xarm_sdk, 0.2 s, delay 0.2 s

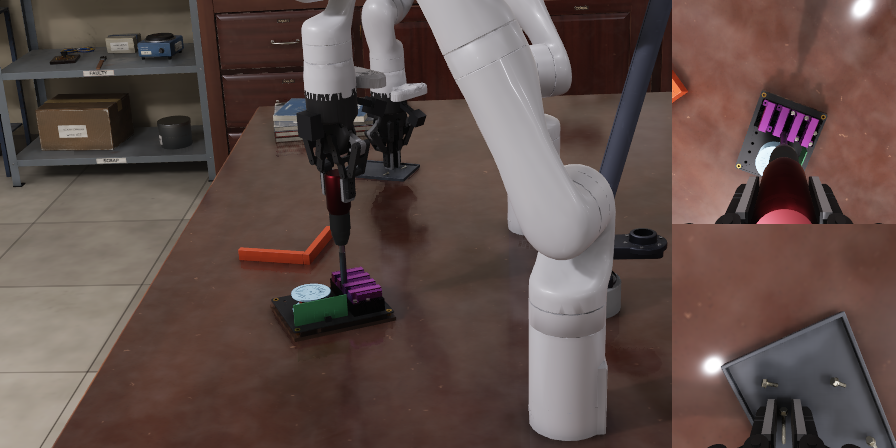R 334 -676 788, 0 0 -100, 68 73 0, 11. L 369 4 973, -1 -2 -100, -71 70 -1, 38. Camera 175 1571 1524, 12 -92 -36, -99 -10 -7
right.set_servo_cartesian([333.8, -675.8, 788.2, -180.0, -0.1, 136.8])
right.set_gripper_position(109)
left.set_servo_cartesian([368.6, 4.1, 972.8, -179.5, -1.0, -134.7])
left.set_gripper_position(373)

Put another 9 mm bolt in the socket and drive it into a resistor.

right.set_servo_cartesian([333.8, -675.7, 787.3, -180.0, -0.2, 136.8])
right.set_gripper_position(114)
left.set_servo_cartesian([366.6, 5.3, 964.8, -179.6, -1.3, -134.8])
left.set_gripper_position(276)
